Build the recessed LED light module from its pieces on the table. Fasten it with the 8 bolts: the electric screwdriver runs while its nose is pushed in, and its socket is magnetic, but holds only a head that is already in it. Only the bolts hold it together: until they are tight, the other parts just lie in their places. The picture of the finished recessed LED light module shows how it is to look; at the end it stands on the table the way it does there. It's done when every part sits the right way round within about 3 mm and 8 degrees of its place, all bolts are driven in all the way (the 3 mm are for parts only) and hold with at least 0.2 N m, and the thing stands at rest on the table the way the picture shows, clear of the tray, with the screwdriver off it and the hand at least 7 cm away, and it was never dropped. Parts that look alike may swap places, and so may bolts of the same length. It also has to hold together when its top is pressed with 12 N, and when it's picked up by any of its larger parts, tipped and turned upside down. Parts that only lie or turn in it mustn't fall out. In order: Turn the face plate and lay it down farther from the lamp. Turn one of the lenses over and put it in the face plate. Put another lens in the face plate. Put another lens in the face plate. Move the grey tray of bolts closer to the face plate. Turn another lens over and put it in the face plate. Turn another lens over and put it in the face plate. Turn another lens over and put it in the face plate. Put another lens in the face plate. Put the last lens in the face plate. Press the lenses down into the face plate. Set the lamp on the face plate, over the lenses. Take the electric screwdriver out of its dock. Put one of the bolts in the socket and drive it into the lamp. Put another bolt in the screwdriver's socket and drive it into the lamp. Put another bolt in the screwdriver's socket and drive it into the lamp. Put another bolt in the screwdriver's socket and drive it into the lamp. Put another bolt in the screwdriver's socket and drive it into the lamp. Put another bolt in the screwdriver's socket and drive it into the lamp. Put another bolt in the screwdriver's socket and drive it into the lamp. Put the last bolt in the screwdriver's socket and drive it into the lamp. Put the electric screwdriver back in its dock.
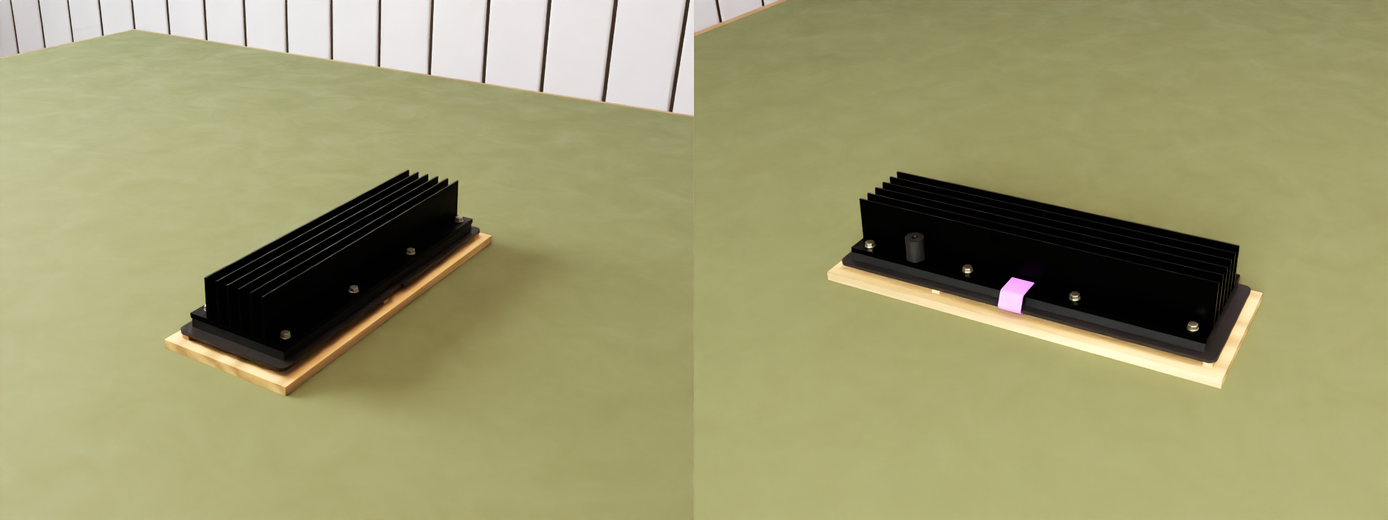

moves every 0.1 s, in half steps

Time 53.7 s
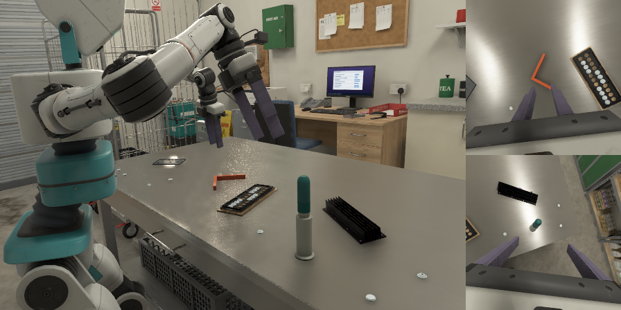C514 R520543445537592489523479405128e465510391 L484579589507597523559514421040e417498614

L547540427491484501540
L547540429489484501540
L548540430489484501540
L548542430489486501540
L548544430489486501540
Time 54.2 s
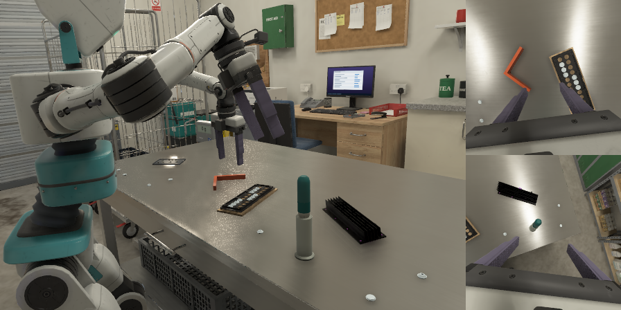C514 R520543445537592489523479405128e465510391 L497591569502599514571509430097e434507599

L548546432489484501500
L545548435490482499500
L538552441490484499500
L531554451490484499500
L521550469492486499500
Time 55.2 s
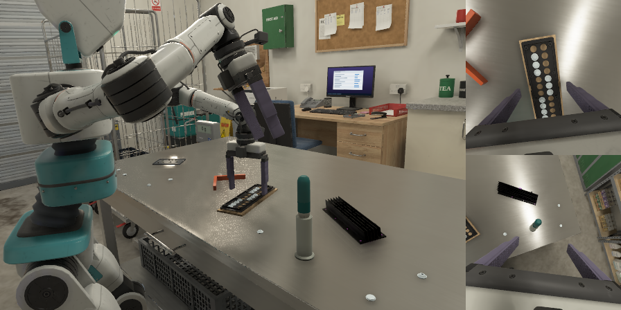C514 R520543445537592489523479405128e465510391 L509612550499600501585501447120e445525581

hold
hold
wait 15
L500504500
L501506498
L503510499
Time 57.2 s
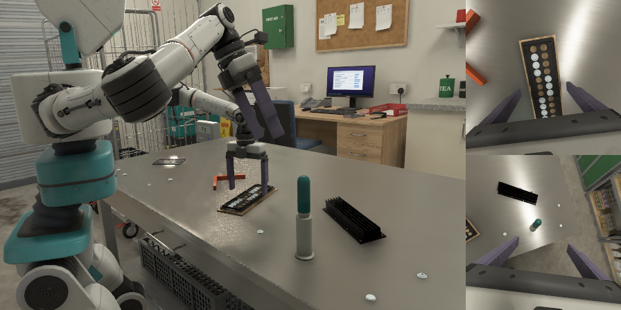C514 R520543445537592489523479405128e465510391 L509613550499600501585501447120e445525581

L502512501
L499512502
L500510500
L502510501
L502512501499500497500
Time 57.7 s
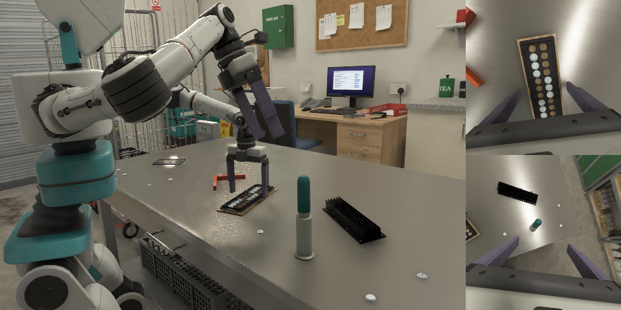C514 R520543445537592489523479405128e465510391 L510616550499600501585501447120e445527580

L502512501
L502512501500498500500
L503510499
L501510498
L501510498
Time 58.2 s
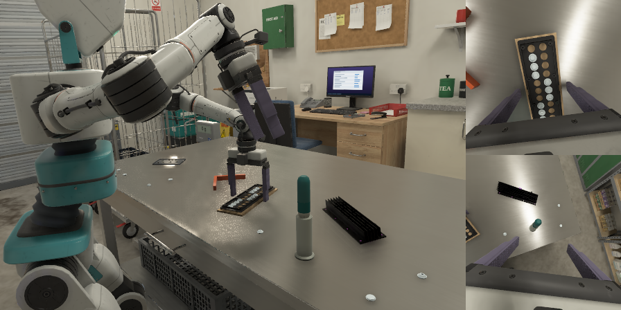C514 R520543445537592489523479405128e465510391 L510619550500600500585500447120e445529580

L501508498
hold
L500504500
L500504500
L502504501
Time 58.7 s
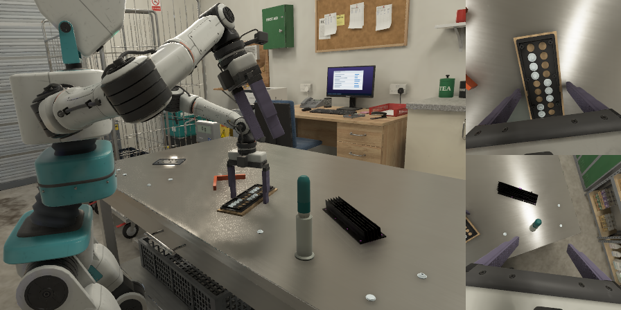C514 R520543445537592489523479405128e465510391 L510620549500600500585500447120e445530579

L502504501
L502506501
L500508500
L500500500
hold
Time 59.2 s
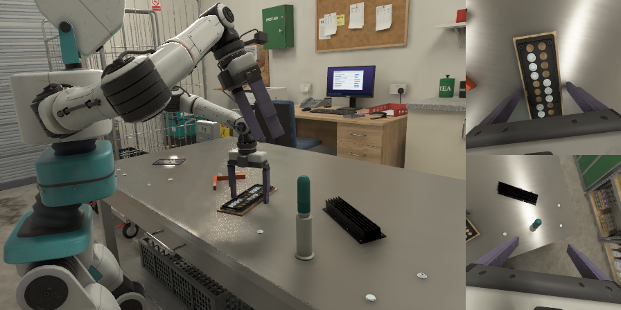C514 R520543445537592489523479405128e465510391 L510620549500600500585500447120e445530579

hold
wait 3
L499500502500500500460
L499500502500500500460
L500500500500500500460
hold
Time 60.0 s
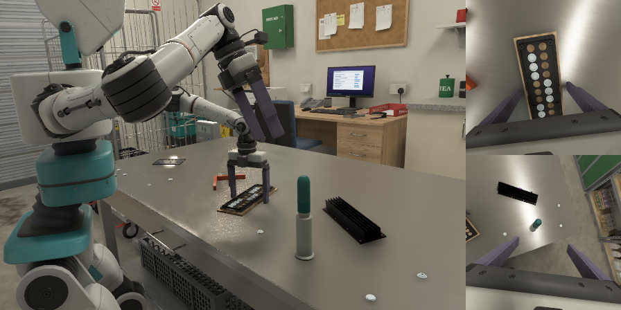C514 R520543445537592489523479405128e465510391 L510620550500600500585500447117e445530579

L500500500500500500460
L500500500500500500490
L500500500500500500490
L500500500500500500490
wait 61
L500498500
L500490500
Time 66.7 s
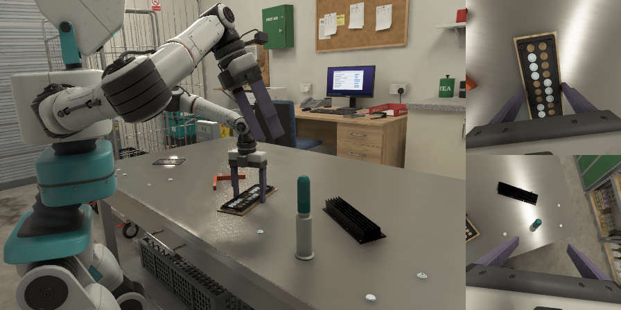C514 R520543445537592489523479405128e465510391 L510620550500600500585500447096e445530579

L499480502500502500500
L495468503500506500500
L487462502500512500500
L478462503500522500500
L470464503499532502500
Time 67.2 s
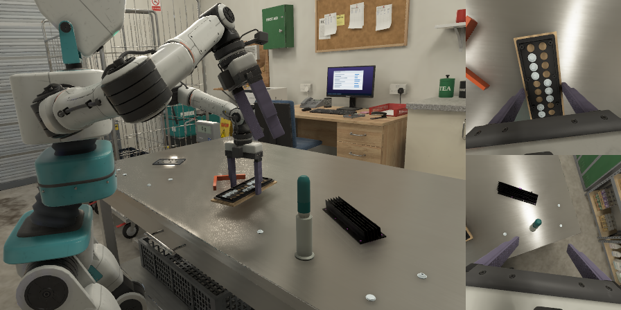C514 R520543445536592489523479405128e465510391 L507611550501600501577500436096e444524584

L458472505499538502500
L447482508500540500500
L442488508500540500500
L442492508499540502500
L441498508499538502500
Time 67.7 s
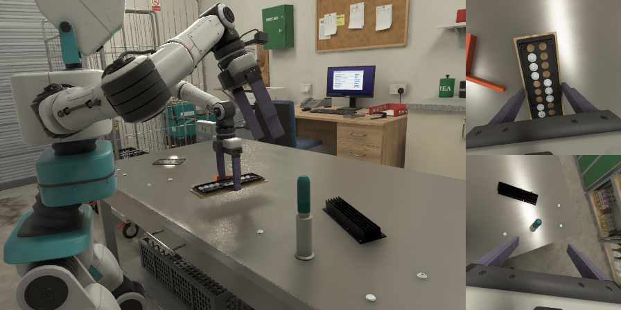C514 R520543445536592489523480405128e465510391 L493607552501600500550500413096e437518597

L440498510501538503500
L440498510501538503500
L441500508499536502500
L441504508499536502500
L442504508499540502500
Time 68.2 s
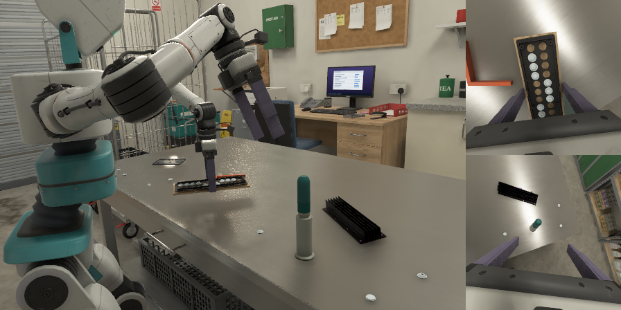C514 R520543445536592489523480405128e465510391 L477608554501600500516500401096e430516608

L444508509499542502500
L448514510500542500500e478496522
L455524508500544500500
L465528505500544500500
L475534500501540503500
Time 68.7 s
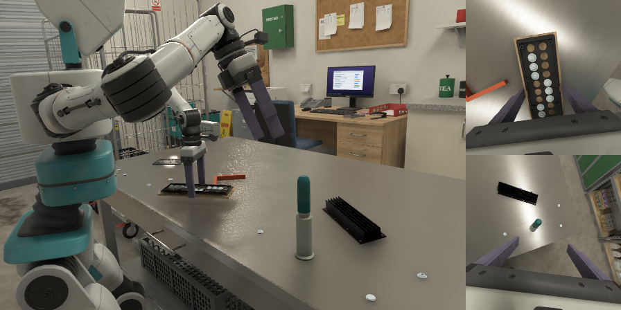C514 R520543445537592489523479405128e465510390 L463614557501600500470500405096e424516614

L488534498501534503500
L496524499500522500500
L502514501499512497500
hold
hold
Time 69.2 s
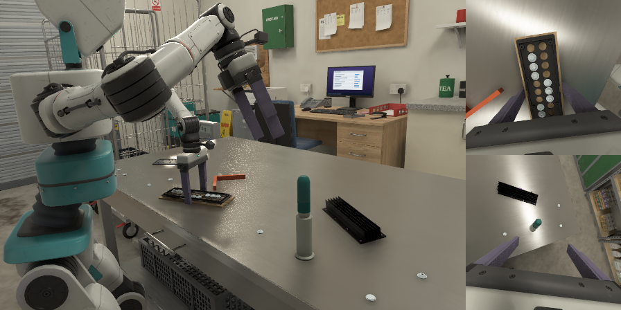C514 R520543445537592489523479405128e465510390 L462619557501600500456500410096e425520613

hold
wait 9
L500502500
hold
L500502500
L500504500
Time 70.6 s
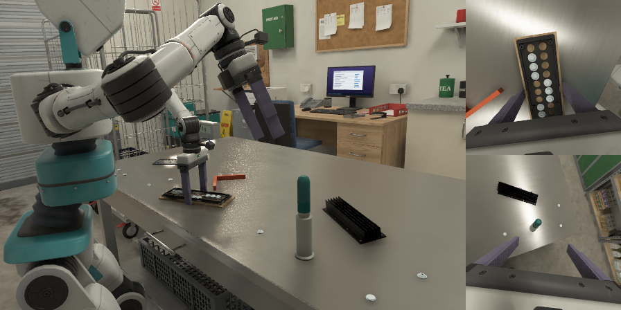C514 R520543445537592489523479405128e465510391 L462619557501600500456500410096e425520613

hold
L500502500
L500502500
L500502500
L500502500
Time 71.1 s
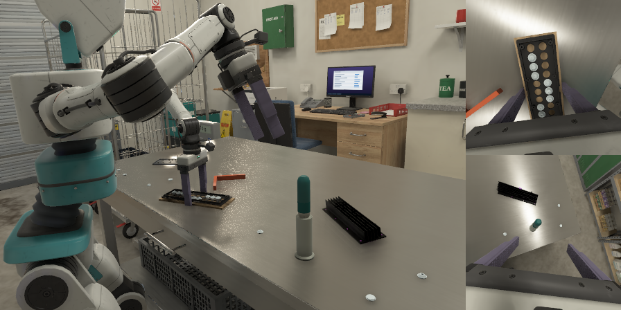C514 R520543445537592489523479405128e465510391 L462620557501600500456500410096e425521613

hold
L500502500
L500504500
hold
L500500500
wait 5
L500500500502500501522
hold
hold
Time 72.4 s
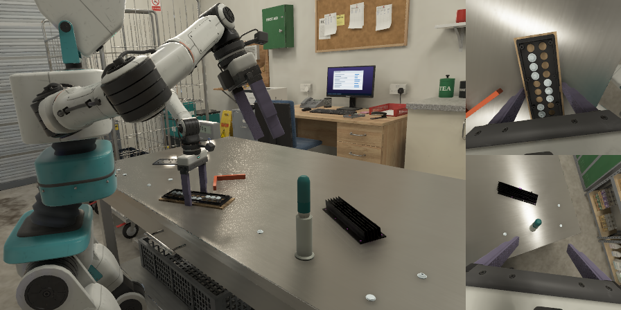C514 R520543445537592489523479405128e465510391 L462620557501600500456501410096e425521613

hold
hold
hold
hold
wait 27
L500496500
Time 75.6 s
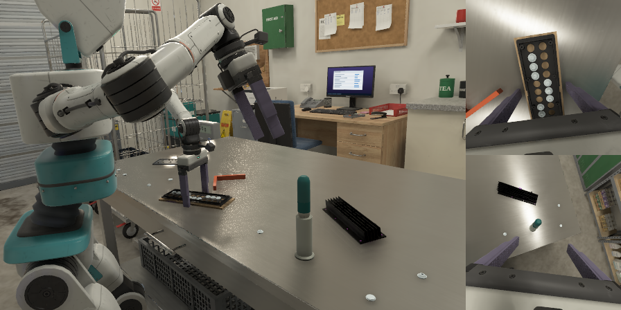C514 R520543445537592489523479405128e465510391 L462620557500600501456501410118e425521613

L501486498
L499472504498500499500
L494456513499500497500
L484448530498500493500
L472452552495498490500
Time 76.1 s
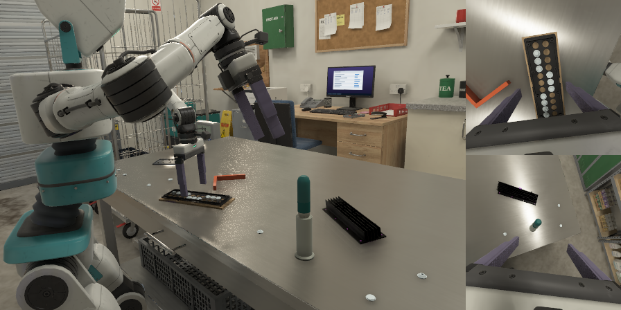C514 R520543445536592489523480405128e465510390 L460610561504600499456501410118e419516618

L462464572492496487500
L456480582492496485500
L453490586494496485460e363506552
L452496587494498487460
L452498587494498487460
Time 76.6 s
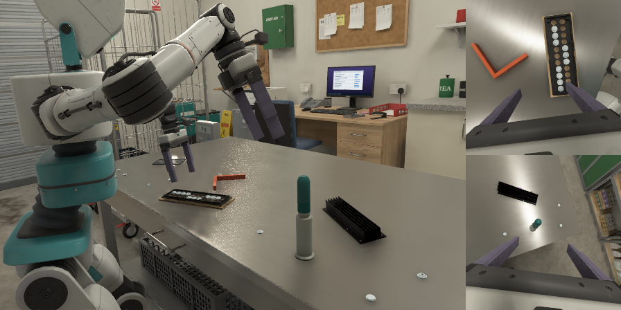C514 R520543445536592489523480405128e465511391 L447605585519598492459500409116e382517634

L453498590496496488500
L456500589496496488460e362528490
L458506589496496488460
L457512587496496488460
L457516579494496487460
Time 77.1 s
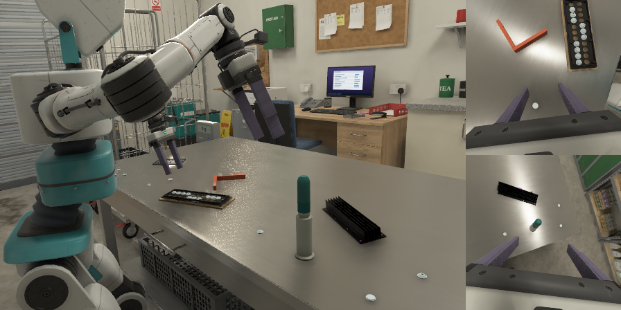C514 R520543445537592489523479405128e465510390 L436606606530595488461500408078e345525630

L461520567496498486460
L468524553497498489477
L477522539498498493500
L487514525499498496500e481510487
L494508513
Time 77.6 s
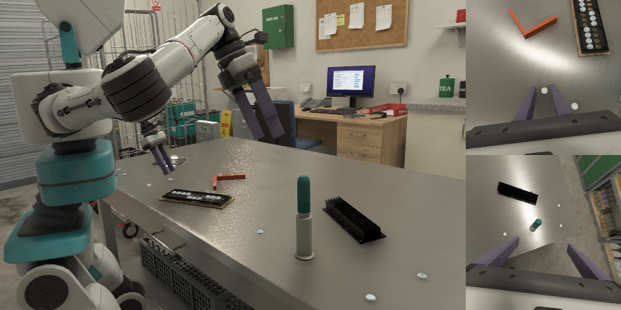C514 R520543445537592489523480405128e465510390 L429612620539591485463500407036e331529623

L498504506
L499502502500500500500
hold
hold
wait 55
L500500500498500499503
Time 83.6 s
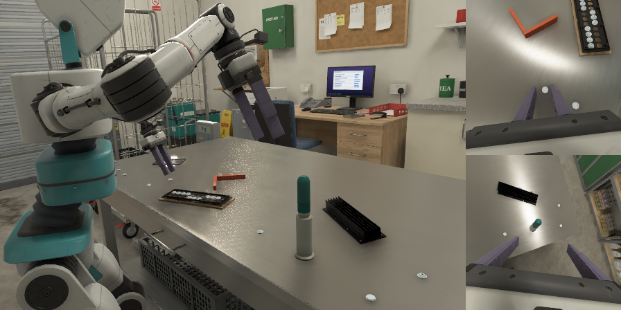C514 R520543445537592489523479405128e465510390 L428612620539591485463500407036e330529623

L501500498496500494500
L499502497494500485500
L499502496490500472496
L499502496484500459500
L498502499481500449500e443566437
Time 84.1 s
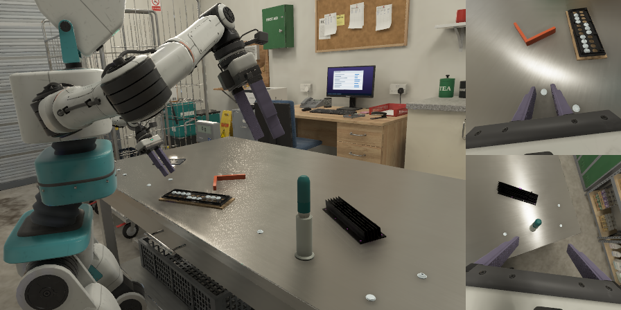C514 R520543445536592489523480405128e465510390 L428613619557579477463500407036e322533616

L499504502480500445500
L501504498481500449500e473606424
L501502496486500460500
L501502496490500473500
L501502498495500484500
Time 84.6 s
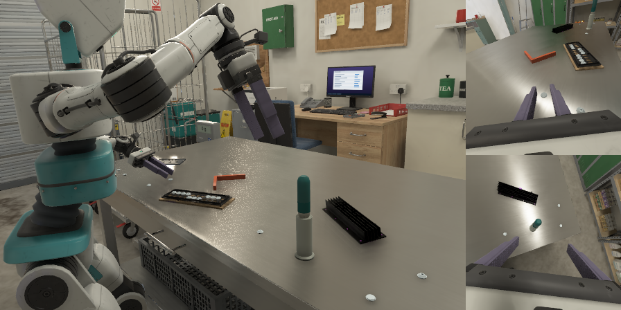C514 R520543445537592489523479405128e465510391 L428614619583545468464500407034e316557599

hold
L500500500499500497500
hold
L500502500
hold
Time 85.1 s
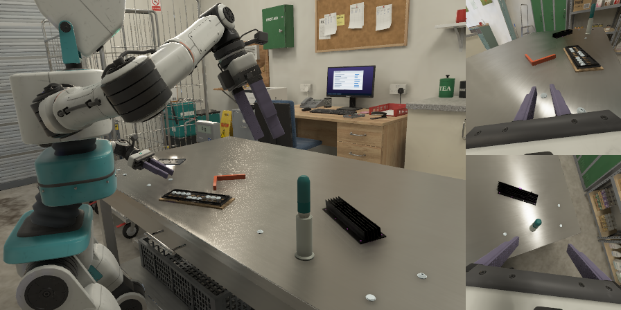C514 R520543445537592489523479405128e465510391 L428614619585542467464500407034e316559597

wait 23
L502502501
L504504499
L505506497e506512496
L505506497e508520490
L506508500e509526486
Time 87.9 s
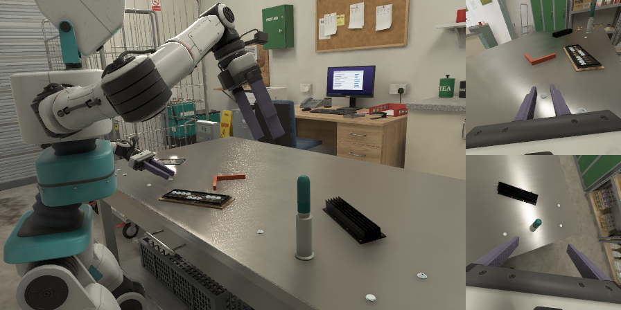C514 R520543445537592489523479405128e465510391 L429615619585542467464500407034e317562596

L506510500e511530485
L504510499e509524486
L503506499
L501504498
L500504500e503506497
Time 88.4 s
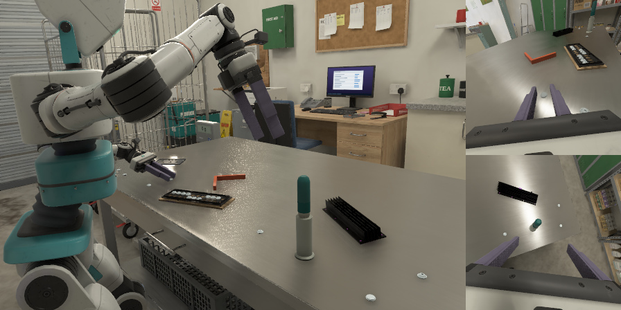C514 R520543445537592489523479405128e465510391 L430617618585542467464500407034e319567594

hold
L499504502e503506497
hold
L500504500e504506495
L500504500
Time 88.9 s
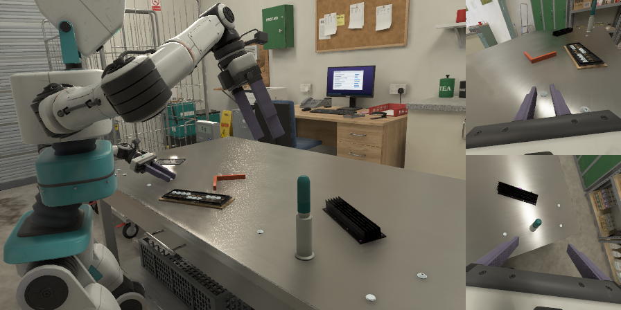C514 R520543445537592489523479405128e465510391 L430618619585542467464500407034e320568592

L500506500501500503500e503508497
L500508500
L500500500500500500500
hold
hold
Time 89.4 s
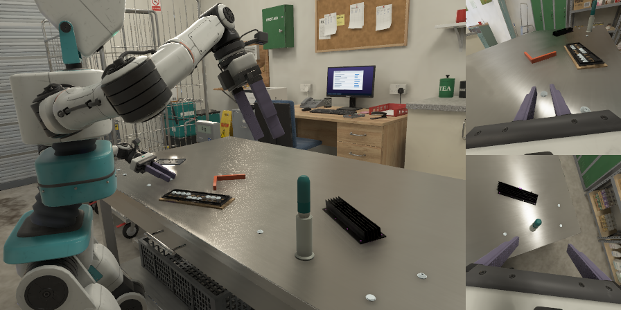C514 R520543445536592489523479405128e465510391 L430618619585542467464500407034e320569592

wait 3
L500502500500500500496
hold
L500502500499500502496
L500502500501500503496
hold
